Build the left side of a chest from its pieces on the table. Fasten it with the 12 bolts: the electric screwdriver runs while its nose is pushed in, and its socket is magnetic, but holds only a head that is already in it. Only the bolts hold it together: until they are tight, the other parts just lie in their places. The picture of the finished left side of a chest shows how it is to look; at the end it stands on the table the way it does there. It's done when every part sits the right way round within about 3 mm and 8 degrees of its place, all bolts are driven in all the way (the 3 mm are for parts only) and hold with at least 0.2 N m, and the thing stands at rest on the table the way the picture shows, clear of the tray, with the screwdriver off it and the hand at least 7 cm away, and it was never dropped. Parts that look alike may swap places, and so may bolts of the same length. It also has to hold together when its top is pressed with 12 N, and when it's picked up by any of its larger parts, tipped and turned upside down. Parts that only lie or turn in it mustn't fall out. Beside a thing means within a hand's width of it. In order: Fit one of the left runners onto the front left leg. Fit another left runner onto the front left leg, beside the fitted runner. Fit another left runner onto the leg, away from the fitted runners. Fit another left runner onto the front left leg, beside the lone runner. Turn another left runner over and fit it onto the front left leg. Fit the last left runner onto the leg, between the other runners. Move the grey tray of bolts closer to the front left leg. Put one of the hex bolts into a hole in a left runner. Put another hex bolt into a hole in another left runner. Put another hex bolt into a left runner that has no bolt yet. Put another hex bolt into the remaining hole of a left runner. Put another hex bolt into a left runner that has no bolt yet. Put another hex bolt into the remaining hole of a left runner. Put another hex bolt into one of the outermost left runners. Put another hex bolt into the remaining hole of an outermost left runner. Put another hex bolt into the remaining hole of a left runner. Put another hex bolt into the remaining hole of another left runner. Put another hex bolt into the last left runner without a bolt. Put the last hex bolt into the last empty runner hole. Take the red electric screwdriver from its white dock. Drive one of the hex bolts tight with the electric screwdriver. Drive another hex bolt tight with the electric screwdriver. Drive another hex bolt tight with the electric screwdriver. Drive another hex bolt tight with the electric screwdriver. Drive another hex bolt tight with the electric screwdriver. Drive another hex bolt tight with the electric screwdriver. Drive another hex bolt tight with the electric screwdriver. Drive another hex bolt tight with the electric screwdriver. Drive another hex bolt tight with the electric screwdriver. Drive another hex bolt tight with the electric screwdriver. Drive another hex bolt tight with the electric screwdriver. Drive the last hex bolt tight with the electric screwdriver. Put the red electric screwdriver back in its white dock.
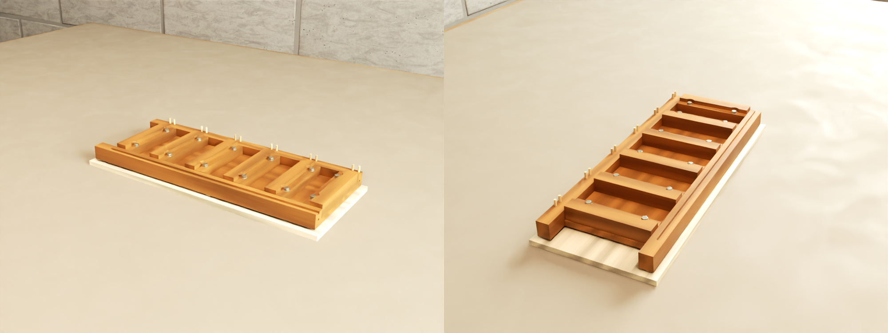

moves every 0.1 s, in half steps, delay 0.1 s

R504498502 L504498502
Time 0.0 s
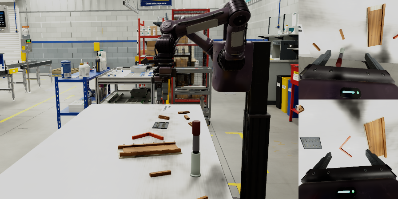C511 R513585695500600500492500400110e552482755 L517563586500600500508500600110e592476590

hold
hold
hold
R501500503
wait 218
R504498502500502500500 L502500501
R506500505500508500500 L503510499500502500500
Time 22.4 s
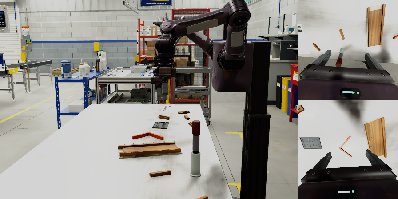C511 R513585696500600500492500400110e552482755 L517563585500600500508500600110e592476590

R508504511500514500500 L502524496500504500500
R514508518499524502500 L502540492500508500500
R518510522499536502500 L502556487499512502500
R524512529500548500500 L502572483499514502500
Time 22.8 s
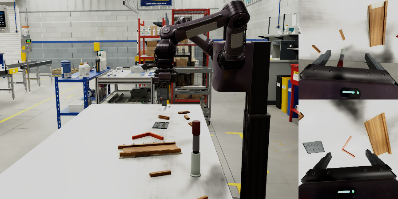C511 R515587698500600500477500403110e551483757 L517570584500600500512500599110e590478589

R528514534500554500500 L501586480500516500500
R528518534500558500500 L501592476500518500500
R526520533500560500460 L499596475499518502500e463538484
R527520536500562500460 L497600474499518502500
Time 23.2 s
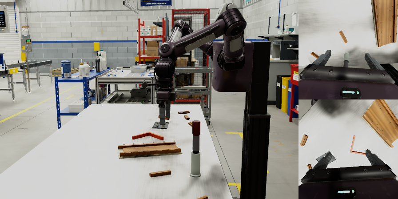C511 R520590704500600500443500418110e550486766 L516588579500600500523499597110e586486584

R530518539500562500460 L497600474499518502500
R531518537500562500500 L501596476499518502500
R530518535500560500460 L503586479499516502500
R529518536500560500463 L502572483499512502500
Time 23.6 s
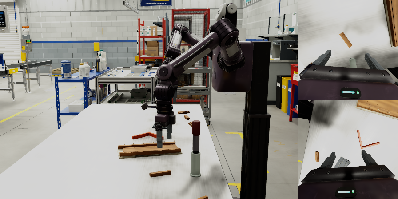C511 R527595713500600500409500459076e549491775 L516613573500600500538500592110e577496580

R530520539500562500500 L502556487499510502500
R530520539500562500500e504518533 L502538492499508502500
R530520539500560500500 L502522496
R529520536500560500500 L503508499500502500500
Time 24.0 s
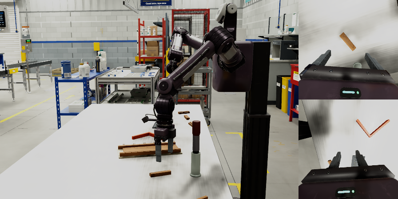C511 R533600721500600500400500505047e550496784 L515625570500600500545500590110e572503579

R527522536500562500500
R529522536500562500500
R531522537500560500500
R530524535500560500500e510518529
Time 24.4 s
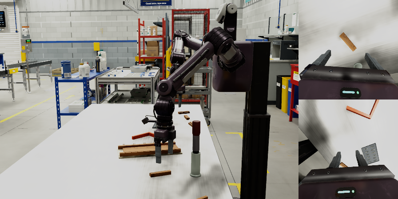C511 R539605728500600500413500550047e551501792 L515625570500600500545500589110e571504579

R527524536500562500500
R527524536500562500500
R527522536500560500500
R527522536500560500500
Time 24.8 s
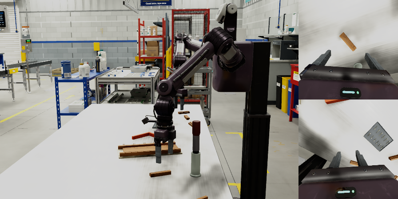C511 R545610736500600500446500584047e555506800 L515625570500600500545500589110e572504579

R529524536500562500500
R529524536500562500500e518518527
R527524536502560501500
R528526534502560501500
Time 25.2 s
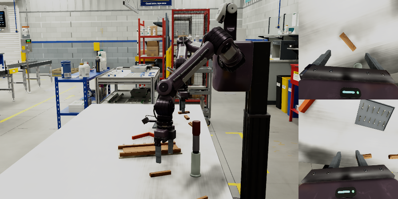C511 R551616743500600500491500600047e559511807 L515625570500600500545500589110e571504579

R530528535500560500500e535548542
R530526539500560500500 Le496498505
R532526540500562500500
R529528536499562502500e545534535
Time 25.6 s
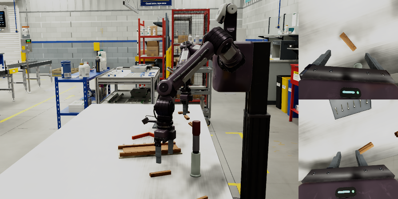C511 R557621750501600500532499595047e567519815 L515626569500600500545500589110e571504580

R528530534500560500500e551544536
R527526536500560500500 Le499502502
R527528536500560500500 L502498501499500502500
R526526533500558500500
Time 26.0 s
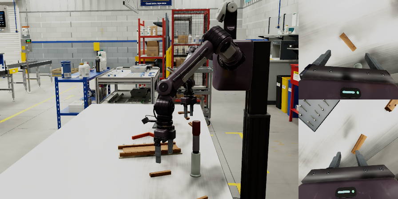C511 R563629759501600500576500565047e579527823 L515626570500600500545500589110e570503580

R524520532500554500500
R522520528500546500500
R518518522502536501500e537514511
R513512515500524500500
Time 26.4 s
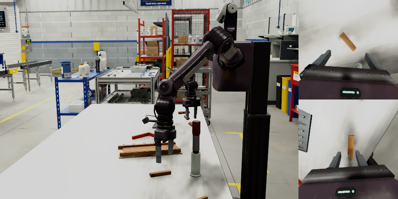C511 R568633765500600500595500531047e590531828 L516625570499600500545500589110e571504580

R508506511500514500500
R504502506
hold
hold
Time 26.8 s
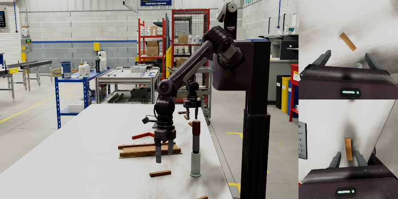C511 R569635767500600500598500522047e595532829 L515625570499600500545500589110e571503580

hold
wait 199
L502500501500496500500
L499502502500490500500
L499508502500480500500
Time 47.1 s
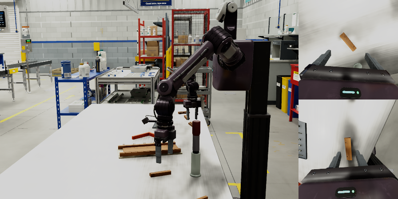C511 R569635767500600500597500522047e595532829 L515625570500600500544500590110e571503579

L496514505500470500500
L493520505500458500460
L490524506500448500460
L490528506500444500460
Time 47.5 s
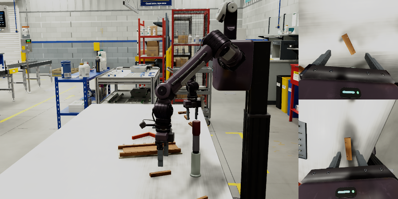C511 R569635767500600500597500522047e595532829 L514630570500600500517500599110e569507579

L491532505499444502500
L494534504499452502500
L496536503500464500460
L496534503502476501460e474518512
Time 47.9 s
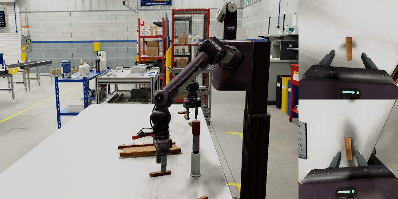C511 R569635767500600500597500522047e595532829 L511638571500600500478500598079e566514579

L498530504501486503500e463500522
L501522503499494502500
L501514503500498500500
L502504501500500500460
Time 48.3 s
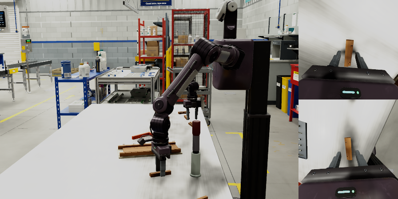C511 R569635767500600500597500522047e595531829 L511644572500600500469500595046e559514583

L502496501500500500460
L504498500500500500468
hold
hold
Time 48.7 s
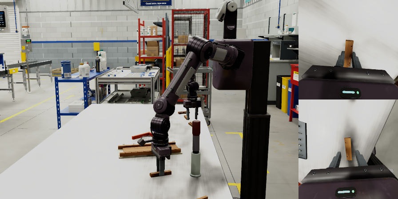C511 R570635767500600500597500522047e595532829 L511645572500600500469500595021e554512588

hold
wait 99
L502494501
L502486501
L502468501
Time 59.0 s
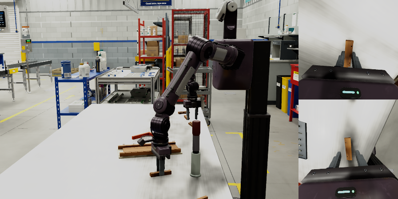C511 R569635767500600500597500522047e595532829 L511644572500600500469500595021e554512588

L502448501
L501430503
L503414504
L504402502
